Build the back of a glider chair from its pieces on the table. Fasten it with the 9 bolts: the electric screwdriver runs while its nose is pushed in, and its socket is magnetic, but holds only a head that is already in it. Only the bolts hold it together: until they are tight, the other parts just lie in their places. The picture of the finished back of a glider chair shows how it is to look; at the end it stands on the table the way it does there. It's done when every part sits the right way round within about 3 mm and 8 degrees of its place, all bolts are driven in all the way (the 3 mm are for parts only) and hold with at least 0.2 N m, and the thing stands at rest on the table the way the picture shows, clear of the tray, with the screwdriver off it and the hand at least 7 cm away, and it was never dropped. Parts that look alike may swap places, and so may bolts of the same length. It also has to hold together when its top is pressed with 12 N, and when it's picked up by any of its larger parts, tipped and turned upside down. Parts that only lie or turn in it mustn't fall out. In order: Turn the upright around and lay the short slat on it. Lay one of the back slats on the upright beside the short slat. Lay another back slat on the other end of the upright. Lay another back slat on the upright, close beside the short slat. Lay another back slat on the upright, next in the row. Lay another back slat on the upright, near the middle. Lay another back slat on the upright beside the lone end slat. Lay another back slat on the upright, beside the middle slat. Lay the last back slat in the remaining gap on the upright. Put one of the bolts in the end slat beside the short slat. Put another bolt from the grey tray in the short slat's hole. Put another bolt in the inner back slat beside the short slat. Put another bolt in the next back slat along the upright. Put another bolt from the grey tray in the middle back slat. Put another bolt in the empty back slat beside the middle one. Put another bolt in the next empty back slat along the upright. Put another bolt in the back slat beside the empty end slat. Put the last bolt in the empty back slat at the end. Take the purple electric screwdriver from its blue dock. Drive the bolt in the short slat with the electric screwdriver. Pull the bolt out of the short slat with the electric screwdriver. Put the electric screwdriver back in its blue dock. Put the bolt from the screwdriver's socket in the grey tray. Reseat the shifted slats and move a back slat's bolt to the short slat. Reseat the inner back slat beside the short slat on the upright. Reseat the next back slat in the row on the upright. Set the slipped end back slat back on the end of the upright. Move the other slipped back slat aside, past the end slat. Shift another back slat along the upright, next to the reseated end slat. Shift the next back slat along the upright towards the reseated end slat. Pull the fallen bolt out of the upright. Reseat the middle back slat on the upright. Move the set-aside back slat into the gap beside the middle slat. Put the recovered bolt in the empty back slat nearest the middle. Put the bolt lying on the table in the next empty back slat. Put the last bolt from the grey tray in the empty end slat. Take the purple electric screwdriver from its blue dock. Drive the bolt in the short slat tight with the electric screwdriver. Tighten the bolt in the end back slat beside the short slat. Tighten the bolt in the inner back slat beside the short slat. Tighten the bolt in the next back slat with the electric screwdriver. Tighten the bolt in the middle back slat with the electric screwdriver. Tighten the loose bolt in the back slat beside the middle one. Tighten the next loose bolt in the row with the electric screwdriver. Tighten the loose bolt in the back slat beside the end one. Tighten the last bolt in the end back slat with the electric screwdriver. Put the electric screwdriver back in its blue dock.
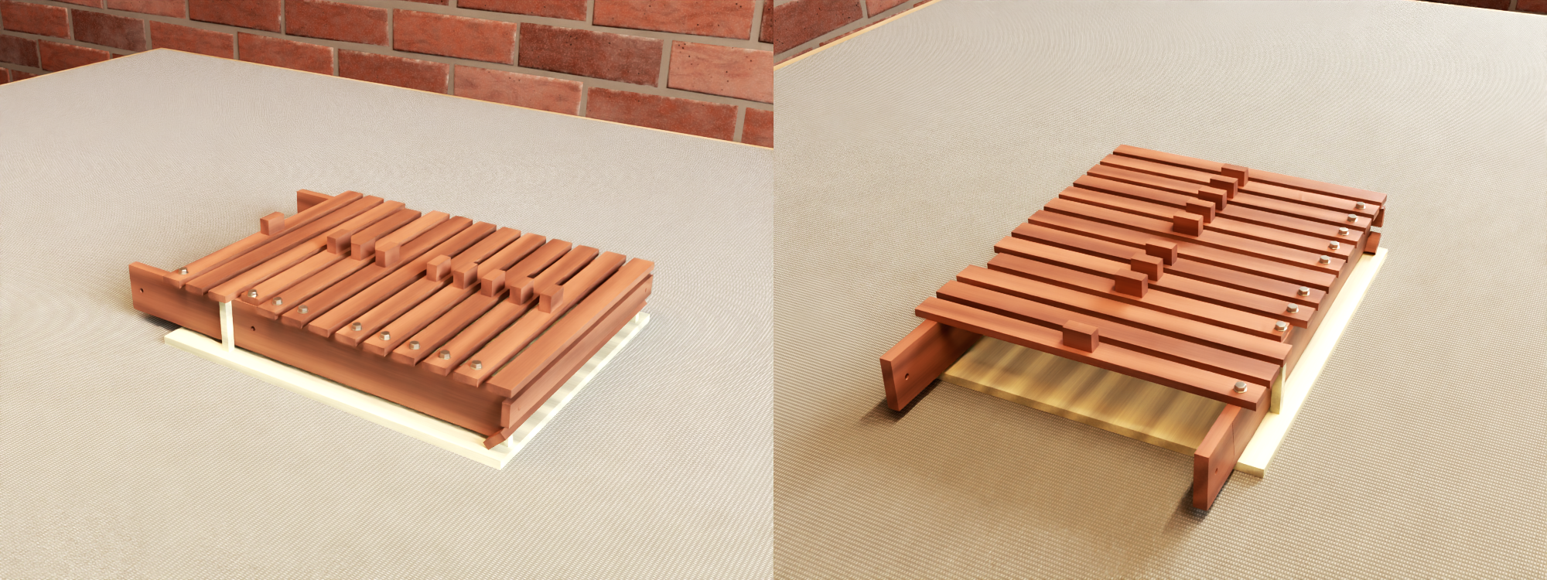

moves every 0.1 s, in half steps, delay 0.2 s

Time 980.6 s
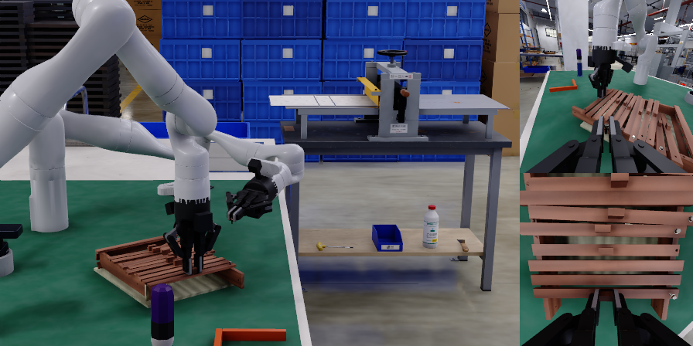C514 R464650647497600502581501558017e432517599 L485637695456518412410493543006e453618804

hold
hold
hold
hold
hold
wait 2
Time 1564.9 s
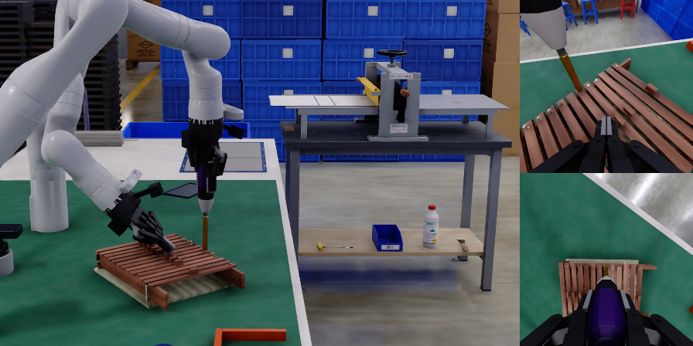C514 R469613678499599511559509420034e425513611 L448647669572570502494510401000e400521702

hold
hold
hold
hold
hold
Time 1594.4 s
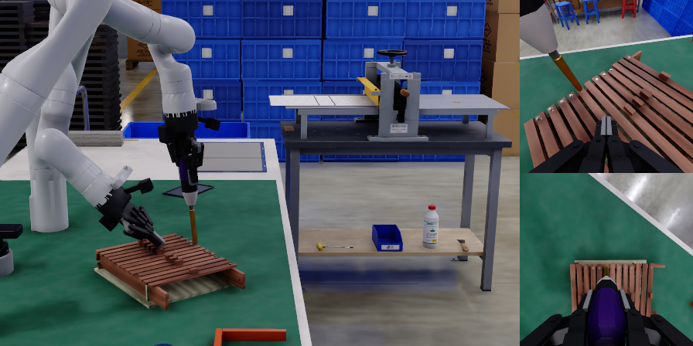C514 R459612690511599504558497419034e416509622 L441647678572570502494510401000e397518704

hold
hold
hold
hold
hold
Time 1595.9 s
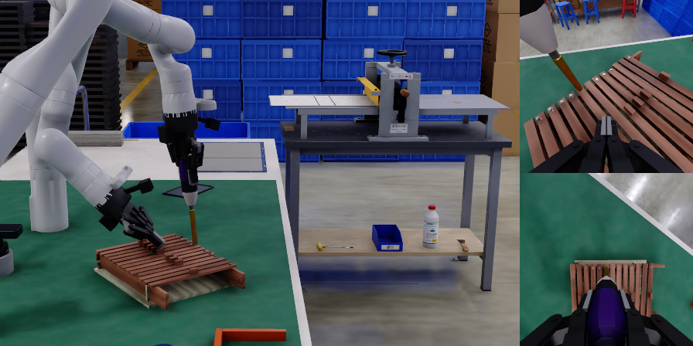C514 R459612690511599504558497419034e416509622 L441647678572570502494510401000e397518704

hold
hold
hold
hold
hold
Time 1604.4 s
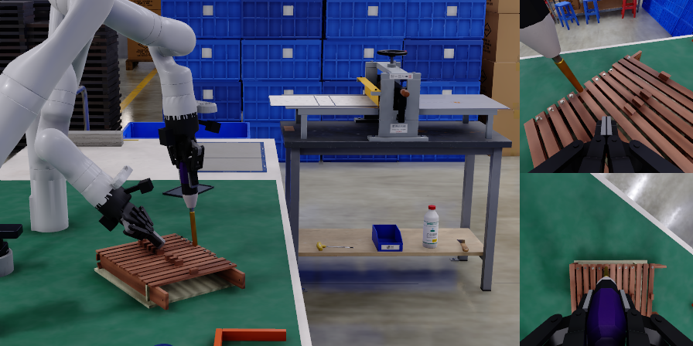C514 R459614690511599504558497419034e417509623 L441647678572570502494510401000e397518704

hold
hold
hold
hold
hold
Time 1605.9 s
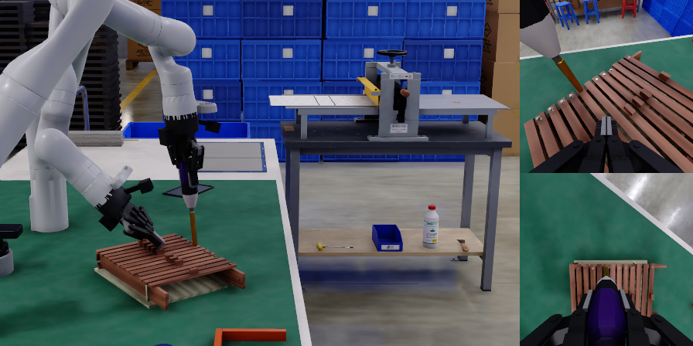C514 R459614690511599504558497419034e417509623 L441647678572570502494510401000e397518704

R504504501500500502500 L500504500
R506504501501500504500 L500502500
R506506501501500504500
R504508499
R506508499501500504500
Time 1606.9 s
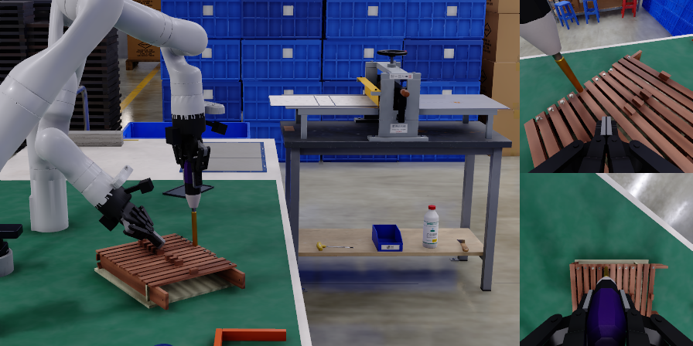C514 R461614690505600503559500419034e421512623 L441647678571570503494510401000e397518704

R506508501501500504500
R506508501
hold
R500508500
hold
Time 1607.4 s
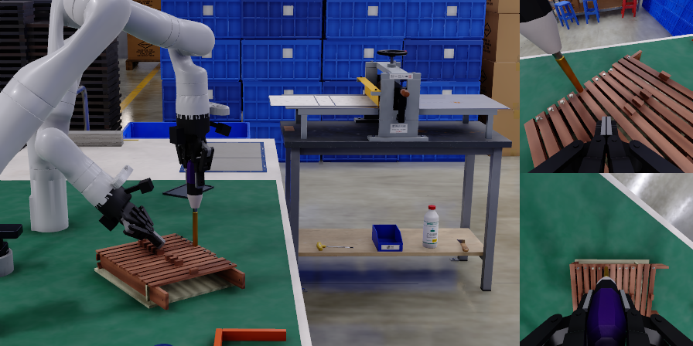C514 R462614690502600503559501419034e424515624 L441647678571570503494510401000e397518704

R502508500500500500500
hold
hold
R500508500
R500510500
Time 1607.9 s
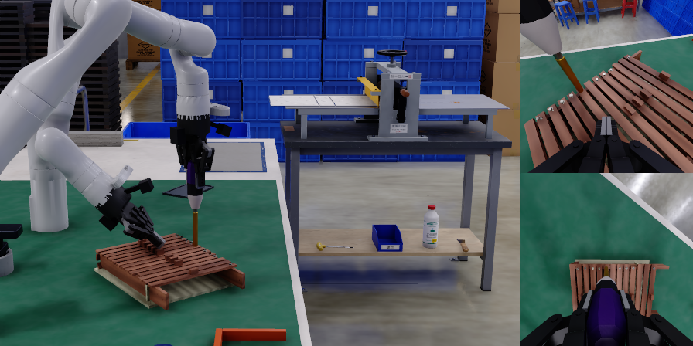C514 R462615690502600503559501419034e425515624 L441647678571570503494510401000e397518704

hold
hold
hold
hold
hold
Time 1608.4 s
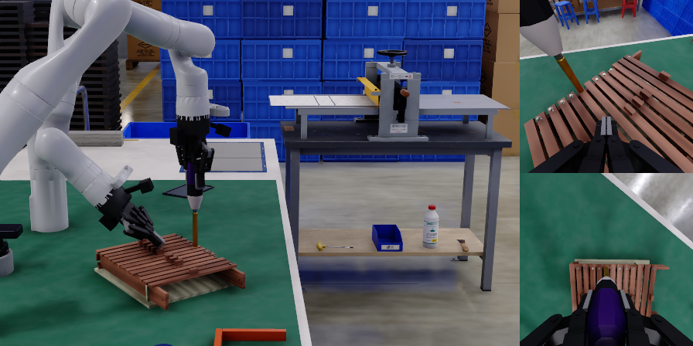C514 R462615690502600503560501420034e424515624 L441647678571570503494510401000e397518704

hold
hold
hold
hold
hold
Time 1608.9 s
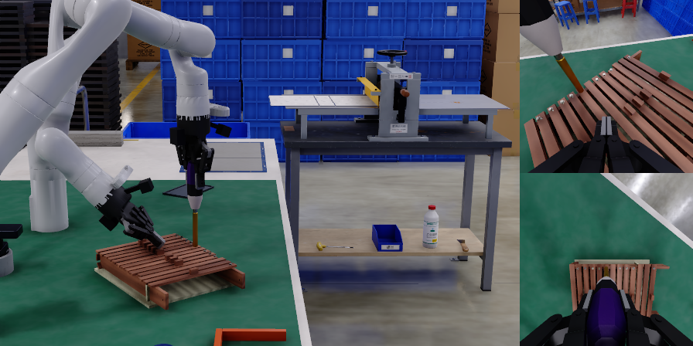C514 R462615690502600503559501419034e424515624 L441647678571570503494510401000e397518704

hold
hold
hold
hold
hold
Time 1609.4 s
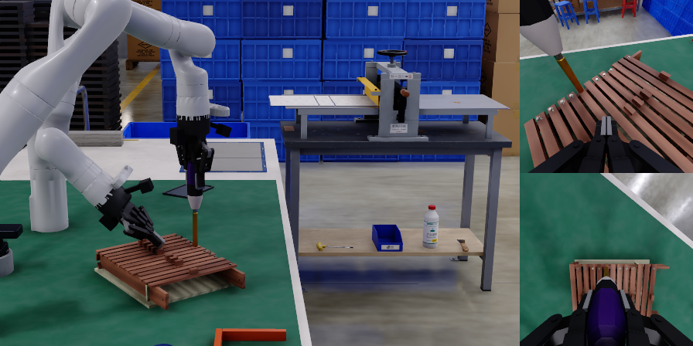C514 R462615690502600503559501419034e424515624 L441647678571570503494510401000e397518704

hold
hold
hold
hold
hold
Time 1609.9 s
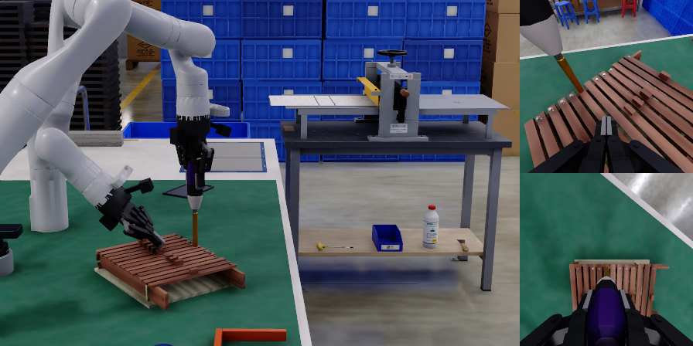C514 R462615690502600503559501419034e424515624 L441647678571570503494510401000e397518704

hold
hold
hold
hold
hold
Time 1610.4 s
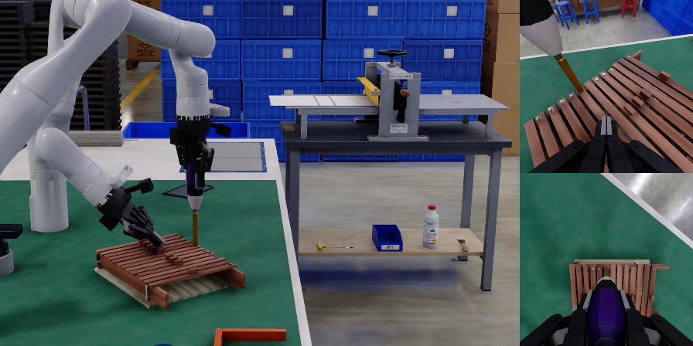C514 R462615690502600503559501419034e424515624 L441647678571570503494510401000e397518704

hold
hold
hold
hold
hold
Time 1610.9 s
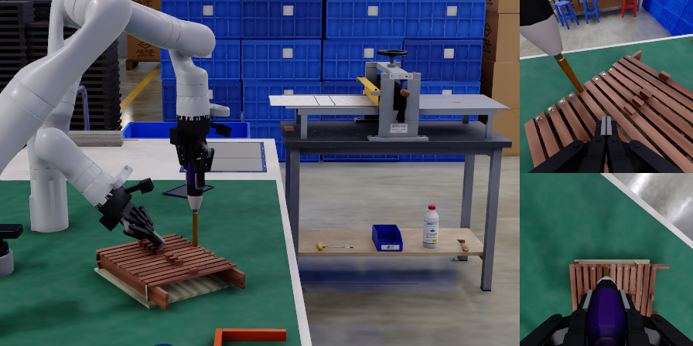C514 R462615690502600503559501419034e424515624 L441647678571570503494510401000e397518704

hold
hold
hold
hold
hold
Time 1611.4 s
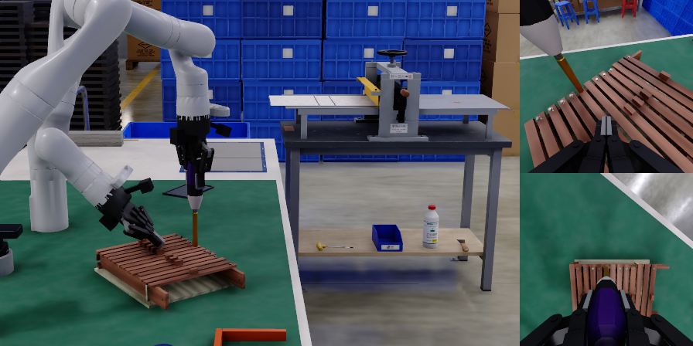C514 R462615690502600503559501419034e424515624 L441647678571570503494510401000e397518704

hold
hold
hold
hold
hold
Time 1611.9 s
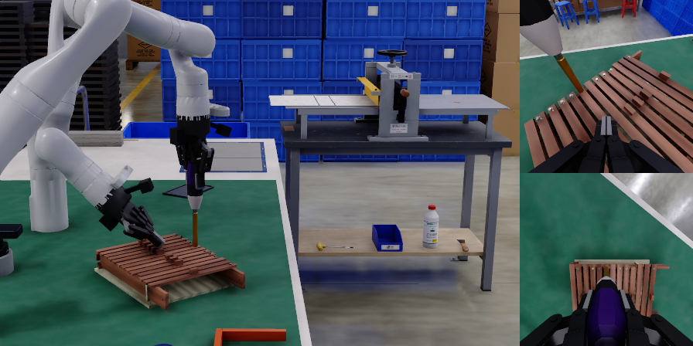C514 R462615690502600503559501419034e424515624 L441647678571570503494510401000e397518704

hold
hold
hold
hold
hold
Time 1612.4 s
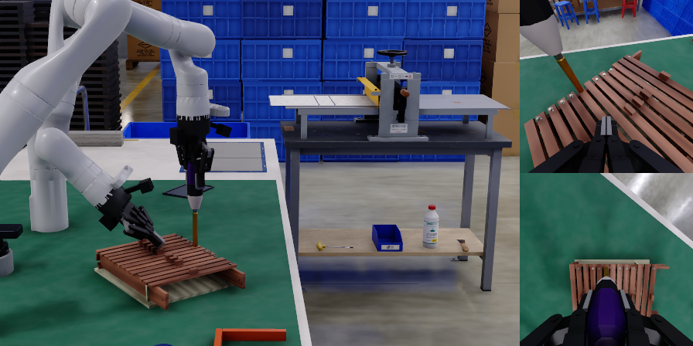C514 R462615690502600503559501419034e424515624 L441647678571570503494510401000e397518704

hold
hold
hold
hold
hold
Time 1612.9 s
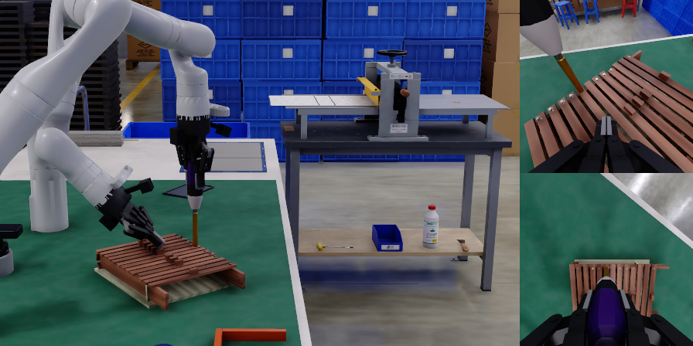C514 R462615690502600503559501419034e424515624 L441647678571570503494510401000e397518704

hold
hold
hold
hold
hold
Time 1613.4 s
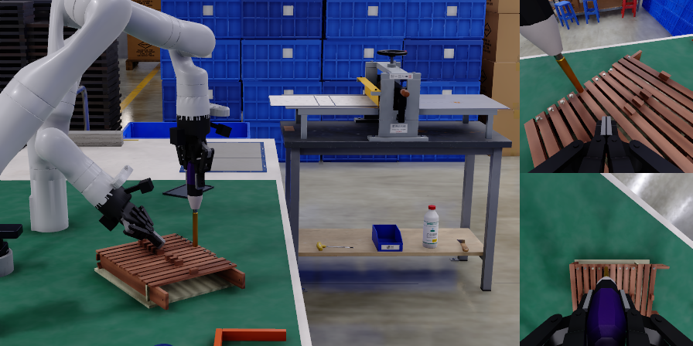C514 R462615690502600503559501419034e424515624 L441647678571570503494510401000e397518704

hold
hold
hold
hold
hold
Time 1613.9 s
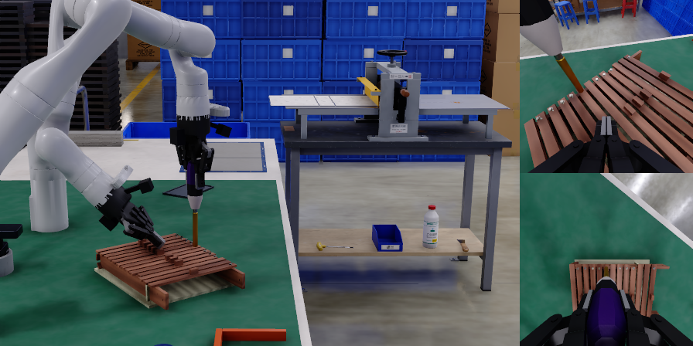C514 R462615690502600503559501419034e424515624 L441647678571570503494510401000e397518704

hold
hold
hold
hold
hold
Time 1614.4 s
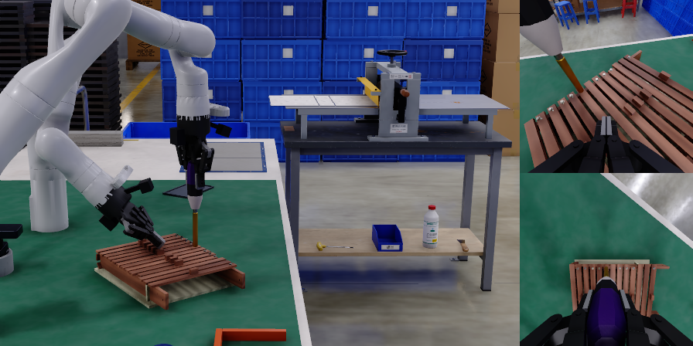C514 R462615690502600503559501419034e424515624 L441647678571570503494510401000e397518704

hold
hold
R500506500 L500508500
R500502500 L500510500
R500496500 L500512500
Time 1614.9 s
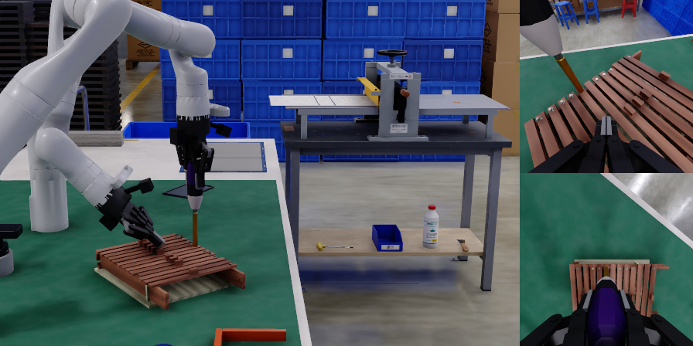C514 R462615690502600503559501419034e424515624 L441647678571570503494510401000e397518704

R500490500
R502480500
R502466500
R499464504
R491480509 L500508500
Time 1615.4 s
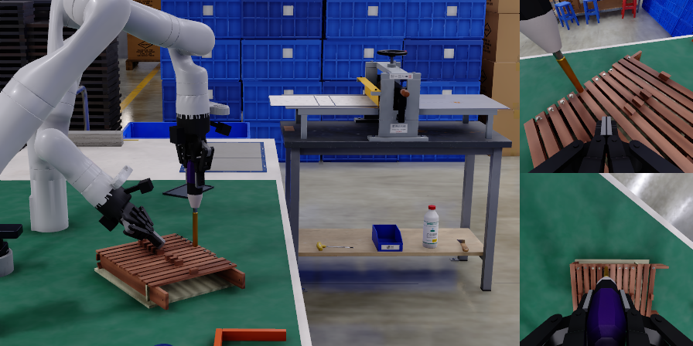C514 R462613690502600503559501419034e424515623 L441647678572570502494510401000e397518703

R491494511 L500500502
R495500507 L500492502
R496504503 L495490509
R496504501 L488490514
L484498518
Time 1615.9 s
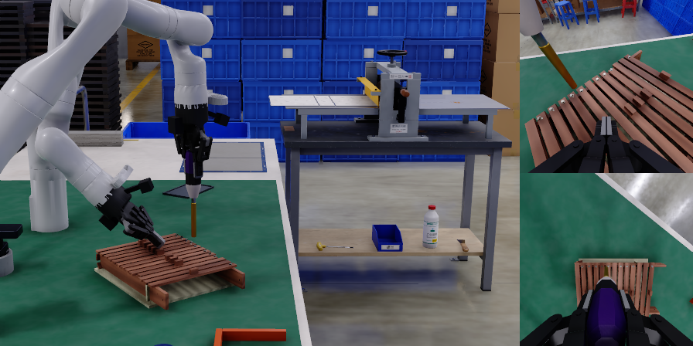C514 R461609692502600503559501419034e422514624 L441647678571570503494510401000e397517704

L488498516
L493504511
L498508502
L500510500
L502508502
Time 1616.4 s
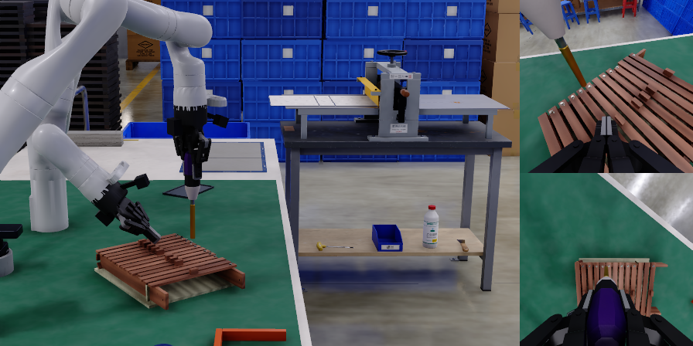C514 R461610692502600503559501419034e422514624 L438646682571570502493510401000e396516706

L500506500
L500508502
L498510502
hold
hold
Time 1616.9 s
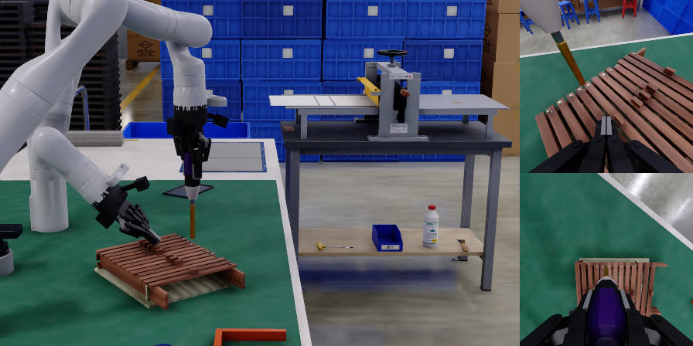C514 R461609692502600503559501419034e422514624 L439647682571570502494510401000e396517704

hold
hold
hold
hold
hold
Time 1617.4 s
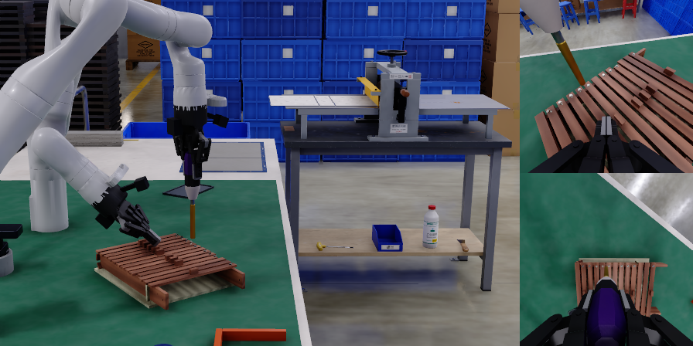C514 R461610692502600503559501419034e422514624 L439647682572570502494510401000e396517704

hold
hold
hold
hold
hold
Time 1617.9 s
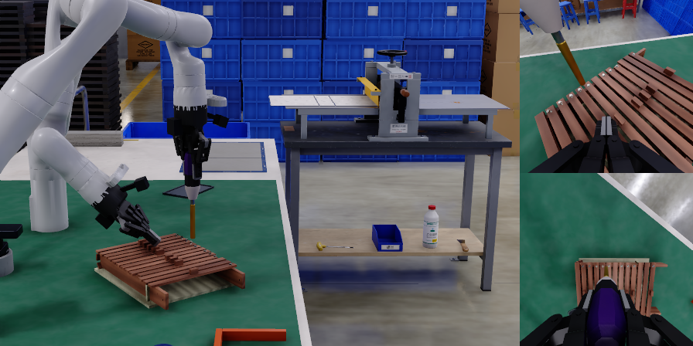C514 R461610692502600503559501419034e422514624 L439647682572570502494510401000e396517704

hold
hold
hold
hold
hold
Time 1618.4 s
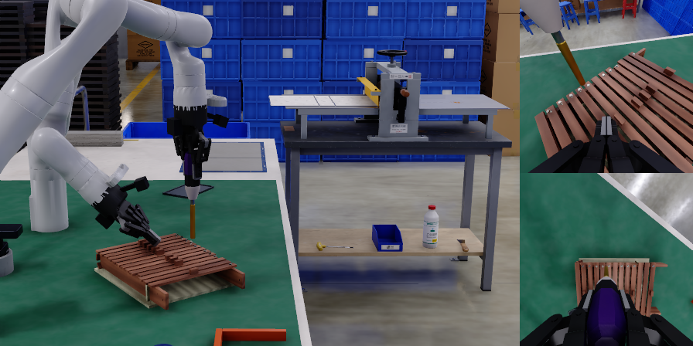C514 R461610692502600503559501419034e422514624 L439647682572570502494510401000e396517704

hold
hold
hold
hold
hold
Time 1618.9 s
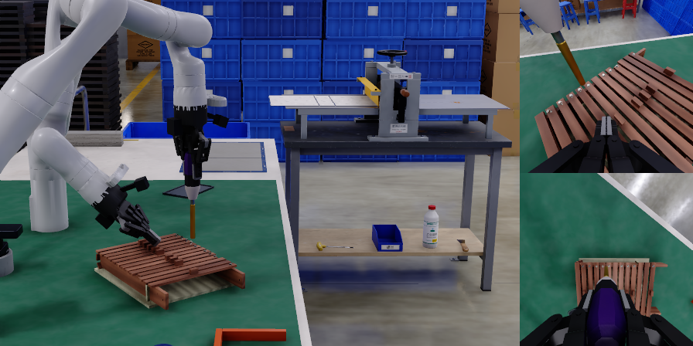C514 R461610692502600503559501419034e422514624 L439647682572570502494510401000e396517704

hold
hold
hold
hold
hold
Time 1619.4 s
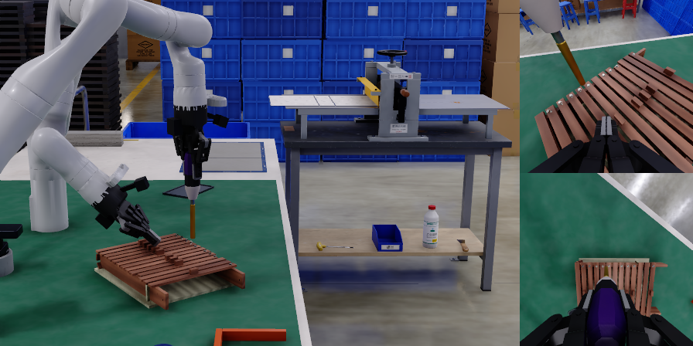C514 R461610692502600503559501419034e422514624 L439647682572570502494510401000e396517704

hold
hold
hold
hold
hold
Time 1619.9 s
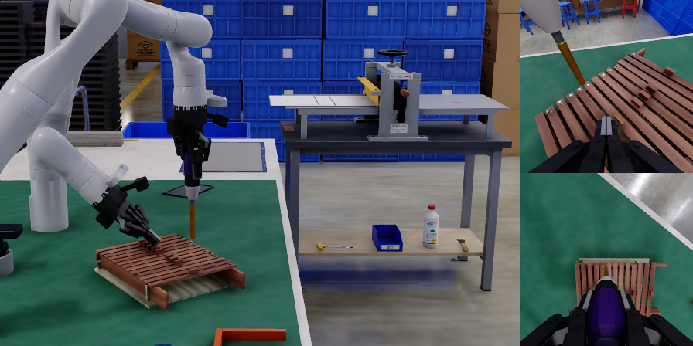C514 R461610692502600503559501419034e422514624 L439647682572570502494510401000e396517704

hold
hold
hold
hold
hold
